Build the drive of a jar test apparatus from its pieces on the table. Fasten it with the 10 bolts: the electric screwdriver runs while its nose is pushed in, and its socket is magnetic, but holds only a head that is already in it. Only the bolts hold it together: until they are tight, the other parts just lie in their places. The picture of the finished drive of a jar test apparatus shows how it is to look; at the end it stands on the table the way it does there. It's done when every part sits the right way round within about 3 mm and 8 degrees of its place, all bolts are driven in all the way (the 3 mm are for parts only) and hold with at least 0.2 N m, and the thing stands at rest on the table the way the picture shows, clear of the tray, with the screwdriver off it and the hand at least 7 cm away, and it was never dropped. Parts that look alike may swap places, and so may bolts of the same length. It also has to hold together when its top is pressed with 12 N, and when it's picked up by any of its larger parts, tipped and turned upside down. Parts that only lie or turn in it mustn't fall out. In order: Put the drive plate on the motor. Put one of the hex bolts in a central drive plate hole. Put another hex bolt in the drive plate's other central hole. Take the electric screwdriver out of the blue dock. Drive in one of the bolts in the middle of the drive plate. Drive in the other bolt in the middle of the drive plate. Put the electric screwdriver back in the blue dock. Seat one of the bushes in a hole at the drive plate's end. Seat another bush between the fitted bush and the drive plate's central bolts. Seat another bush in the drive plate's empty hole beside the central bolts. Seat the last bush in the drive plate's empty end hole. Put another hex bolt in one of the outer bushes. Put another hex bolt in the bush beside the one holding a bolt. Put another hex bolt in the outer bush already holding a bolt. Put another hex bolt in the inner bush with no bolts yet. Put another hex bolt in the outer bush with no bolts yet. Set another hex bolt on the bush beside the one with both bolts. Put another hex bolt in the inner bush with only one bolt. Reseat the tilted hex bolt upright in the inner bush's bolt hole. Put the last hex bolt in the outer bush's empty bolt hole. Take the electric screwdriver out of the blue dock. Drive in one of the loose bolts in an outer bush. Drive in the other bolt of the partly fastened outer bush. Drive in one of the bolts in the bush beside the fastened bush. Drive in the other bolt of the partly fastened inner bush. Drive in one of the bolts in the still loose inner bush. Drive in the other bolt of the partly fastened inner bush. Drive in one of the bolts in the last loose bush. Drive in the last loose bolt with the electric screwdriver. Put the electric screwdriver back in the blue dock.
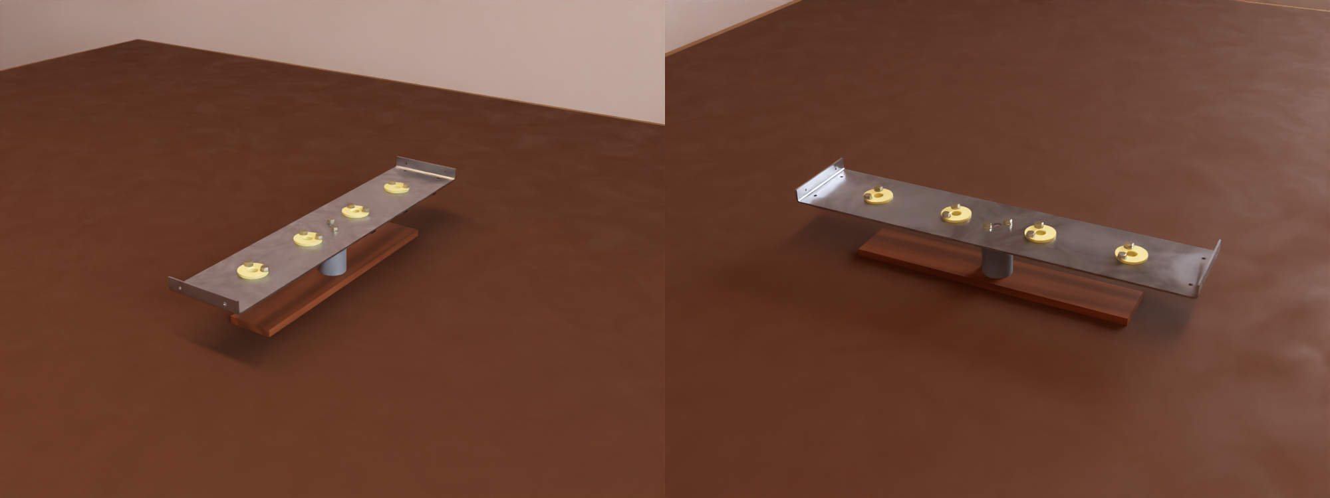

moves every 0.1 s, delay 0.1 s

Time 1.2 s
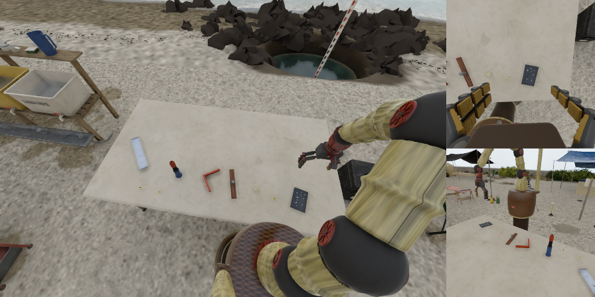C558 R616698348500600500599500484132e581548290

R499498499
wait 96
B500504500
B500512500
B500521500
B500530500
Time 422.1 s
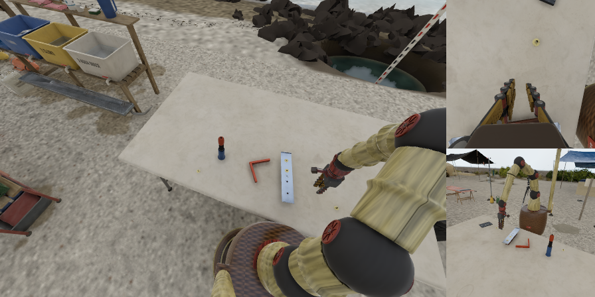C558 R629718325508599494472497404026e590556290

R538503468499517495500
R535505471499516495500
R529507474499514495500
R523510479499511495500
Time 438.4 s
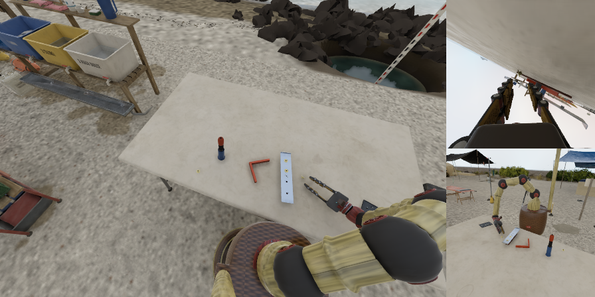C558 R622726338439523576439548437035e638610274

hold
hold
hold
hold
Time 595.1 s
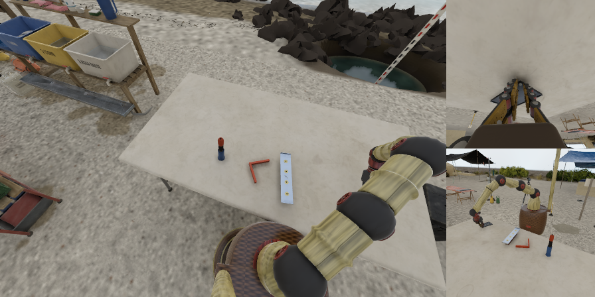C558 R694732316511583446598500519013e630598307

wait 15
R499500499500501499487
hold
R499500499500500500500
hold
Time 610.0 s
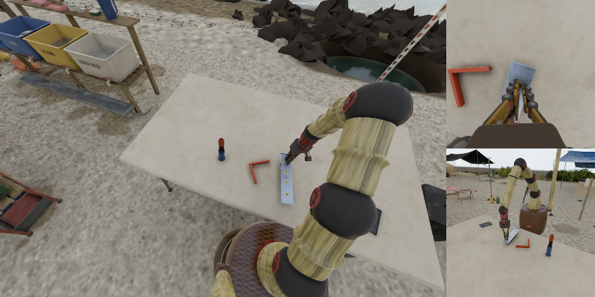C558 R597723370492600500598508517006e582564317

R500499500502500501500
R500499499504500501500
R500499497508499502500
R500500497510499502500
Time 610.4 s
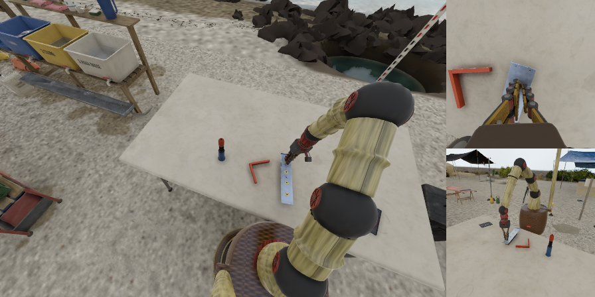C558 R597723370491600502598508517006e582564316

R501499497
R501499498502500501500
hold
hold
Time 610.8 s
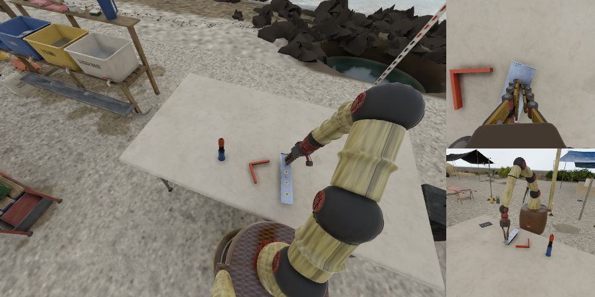C558 R597723369489599511598509519006e584563314

hold
hold
hold
hold
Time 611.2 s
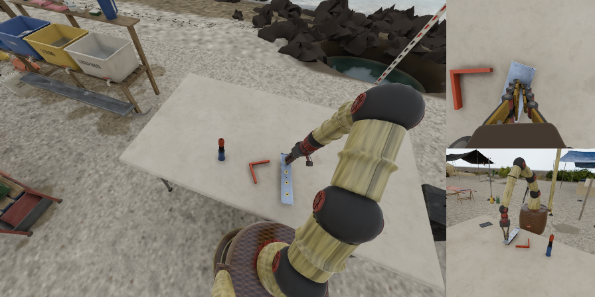C558 R597723369489599511598509519006e584563314

R500499499500500499514
R500500499500500499504
R499499499
hold
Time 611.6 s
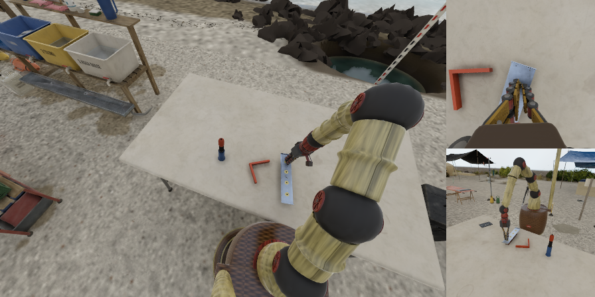C558 R597724369489599511598508519006e584563314

hold
hold
hold
hold
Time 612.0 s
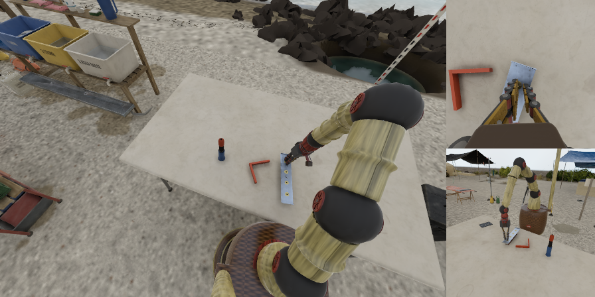C558 R597724369490599511598508519009e584563314

hold
hold
hold
hold
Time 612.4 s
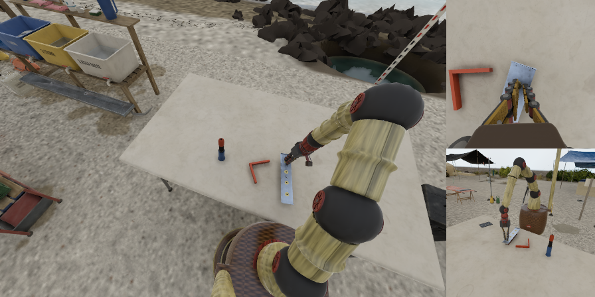C558 R597724369489599511598508519010e584563314

hold
hold
hold
hold
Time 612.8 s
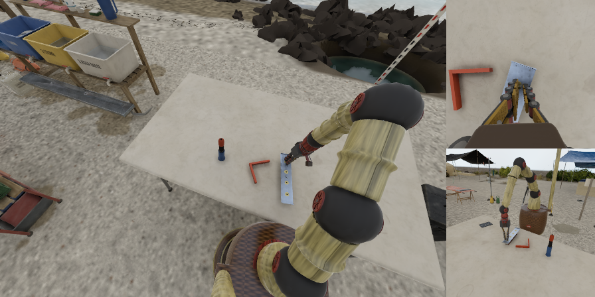C558 R597724369489599511598508519010e584563314

hold
hold
hold
hold
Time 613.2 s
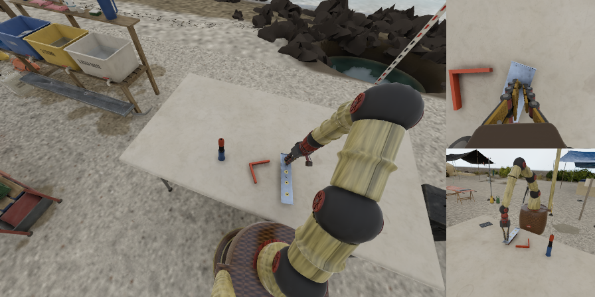C558 R597724369489599511598508519010e584563314

hold
hold
hold
hold
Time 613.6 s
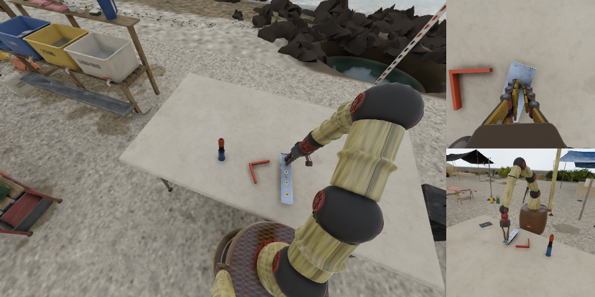C558 R597724369489599511598508519010e584563314

hold
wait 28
R500498499
R501492499
R502484498500501500500
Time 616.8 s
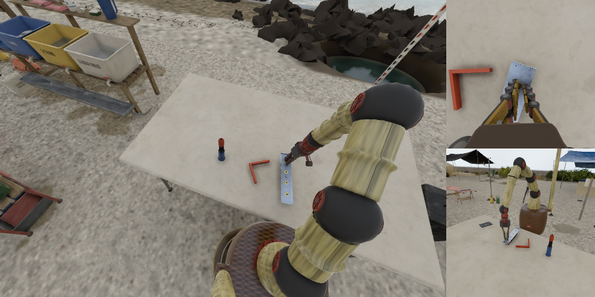C558 R597723369489599511598508519010e584563314

R510481492500503500500
R520483484499505500500
R529490478498507500500
R535496475498509500500
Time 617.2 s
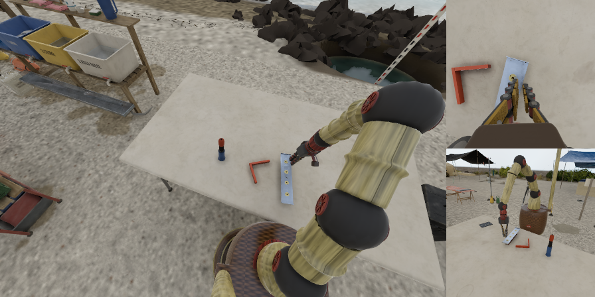C558 R604717365490599511599508514010e585559309

R539500471498511500500
R542501468497511500500
R543502468497511499500
R542503470497511499500
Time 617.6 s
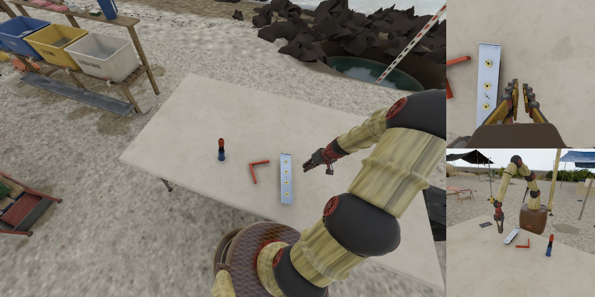C558 R620717353491599509600509498010e594558303

R541504469497511499500
R541503468497511499500
R541503468497512498500
R541502468497512498500
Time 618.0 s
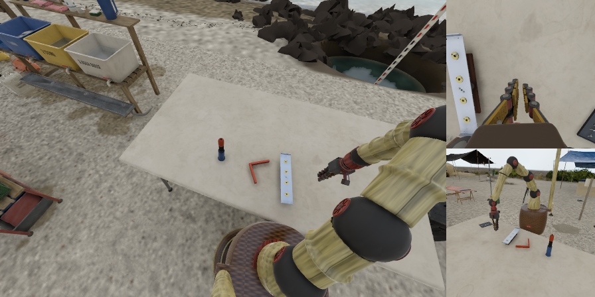C558 R638719341492599507598509481010e604560297

R542503469497511498500
R543503470497511498500
R545503471497511498500
R545503470498511498500
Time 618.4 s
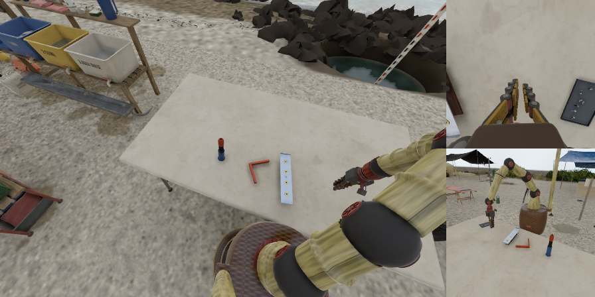C558 R657721328495600504593506465010e614563291

R544502469498511498500
R541503469497511498500
R539503471497511498500
R535504473498510498500
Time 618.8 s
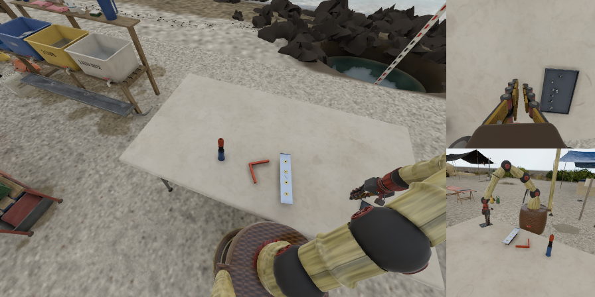C558 R675723316497600502586504450010e623568284

R531504477499509498500
R527506479499507498500
R521509483498506498500
R515513488499505499500
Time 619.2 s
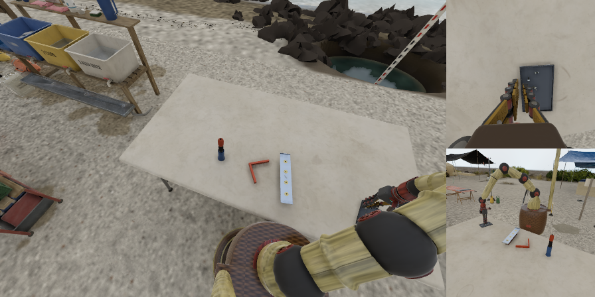C558 R689726307498600501580502440010e631573279

R508514494
R502513497
R499507499
R498501499499500499500
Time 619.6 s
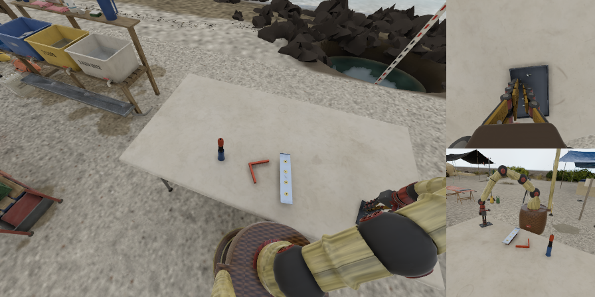C558 R692733305499600500578501437010e635578278

hold
hold
hold
hold
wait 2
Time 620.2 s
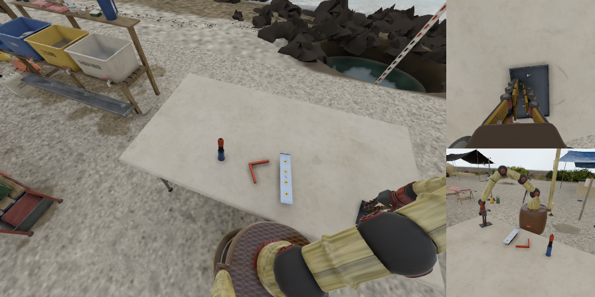C558 R692733304499600499578500437010e635579279

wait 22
R499499500
R499502500
R499504500501501499500
R499505499
R499503499
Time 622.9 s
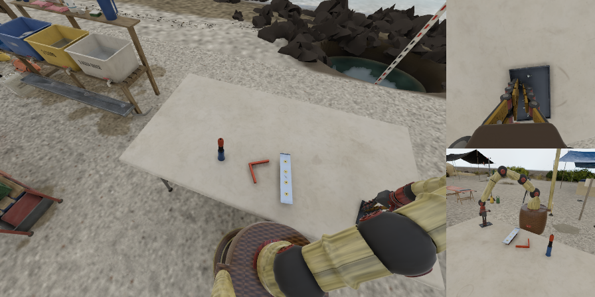C558 R692735305500600500577500436010e635580279

R499501499
R499500500500500500500
R499500500500500500497
hold
R499500500500500500497
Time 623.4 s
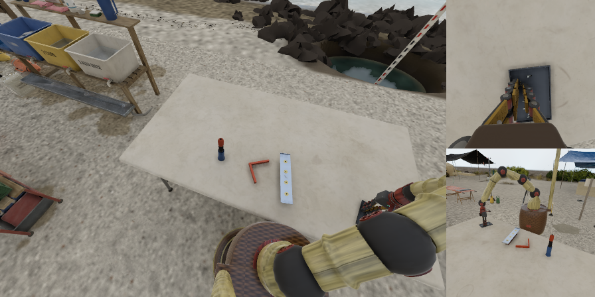C558 R692735305500600500577500436010e636581279

hold
hold
hold
hold
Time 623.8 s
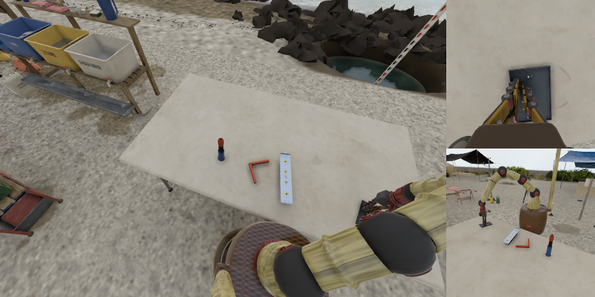C558 R692735305500600500577500436006e636581279

hold
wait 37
R499496498500499500500
R499490495500497500500
R499486490500492500500
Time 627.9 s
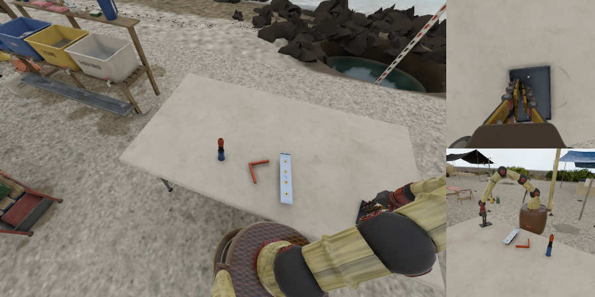C558 R692735304500600500578500437006e636580279

R499488483500486500500
R498493479500483500500
R499496477500482500500
R499496478500481500500
